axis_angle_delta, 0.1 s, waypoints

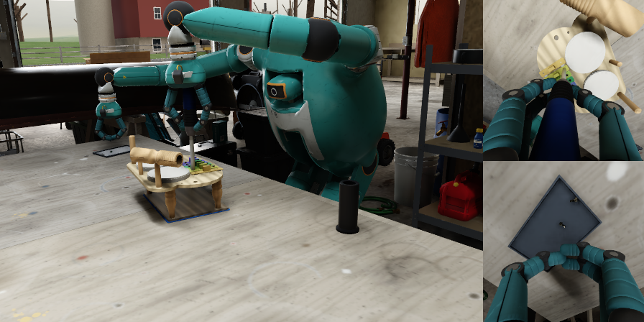R 512 -544 40, 0 0 -100, 82 -57 0, 0, tips 0 -5 128, 12 4 129, -12 4 130. L 589 152 202, -4 1 -100, 69 -72 -3, 17, tips 0 18 145, 12 -18 145, -12 -15 147. Base. Camera 1105 1008 383, -59 -76 -26, -79 62 -3

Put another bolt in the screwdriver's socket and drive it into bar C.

right position: 0.1 0.0 -0.1; gripper: 0.0; thumb: 0.0 0.0 0.0; index: 0.0 0.0 0.0; middle: 0.0 -0.1 -0.1
left position: 0.1 0.0 0.4; rotation: 0.10 0.91 -0.40 0.2; gripper: 0.3; thumb: 0.0 -2.7 -1.4; index: 0.0 2.6 -1.3; middle: 0.0 1.4 -0.5
base: 0.0 0.0 0.0
